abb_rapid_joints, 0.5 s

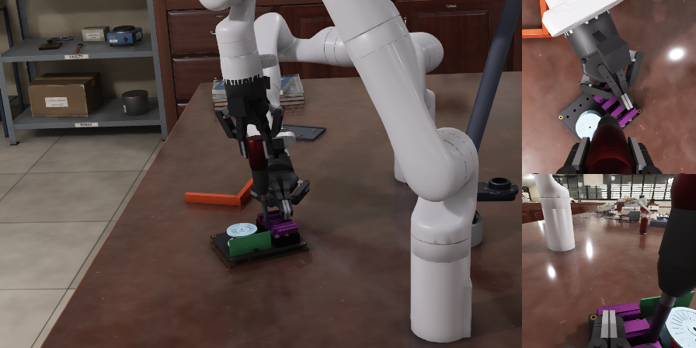R joints -36 91 -61 121 -5 16 119, 333 -9 827, -23 93 -30, 97 25 2, 0. L joints 26 28 -21 92 4 64 -122, 380 11 968, -10 -6 -99, -96 26 8, 37. Camera 175 1571 1524, 12 -92 -36, -99 -10 -7
T_ROB_R: MoveAbsJ [-35.9,91.2,-60.7,120.7,-5.5,15.6,119.0], vmax, fine, tool0;
T_ROB_R: g_MoveTo 0.0;
T_ROB_L: MoveAbsJ [26.3,28.0,-21.4,91.6,4.1,63.7,-122.0], vmax, fine, tool0;
T_ROB_L: g_MoveTo 37.0;

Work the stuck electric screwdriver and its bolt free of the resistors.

T_ROB_R: MoveAbsJ [-34.0,90.8,-58.4,120.6,-5.2,14.3,118.5], vmax, fine, tool0;
T_ROB_L: MoveAbsJ [24.9,30.3,-20.8,87.5,3.6,67.4,-120.7], vmax, fine, tool0;
T_ROB_L: g_MoveTo 27.8;
